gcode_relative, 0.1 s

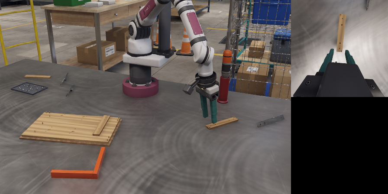R 214 382 806, -17 12 -98, 60 80 -1, 38. Camera 1176 582 1318, -82 -39 -41, -42 91 -1

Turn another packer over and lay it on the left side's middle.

G91 G1 X0.1 Y-0.1 Z-2.8
